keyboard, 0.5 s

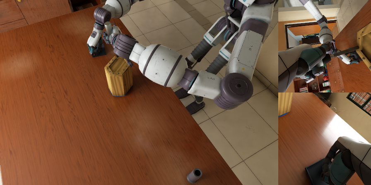R -281 1002 987, -1 100 -1, -62 -2 -78, 0, tips 24 50 133, 28 66 135, 9 55 83. L -189 695 776, -83 47 29, -31 4 -95, 0, tips 85 -117 98, 31 -42 85, 7 -41 71. Base. Camera 1008, 0 83 55, 100 -1 0

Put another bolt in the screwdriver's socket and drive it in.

R> a8 r27 w6 thumb 0 2 -2 index 1 -1 0 middle 0 1 -3 L> a27 f16 s15 i8 l15
